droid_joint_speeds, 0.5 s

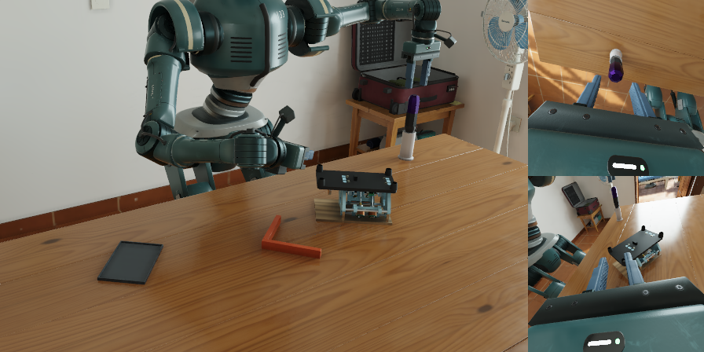R joints 43 26 -24 74 -68 102 -76, 468 -118 198, -35 89 -31, 93 37 0, 30. L joints 82 107 -71 123 -82 98 18, 268 462 240, 0 0 -100, 1 -100 0, 52. Torso joints 371. Base. Camera 1435 -905 688, -74 53 -40, 57 82 4

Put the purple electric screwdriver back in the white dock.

done
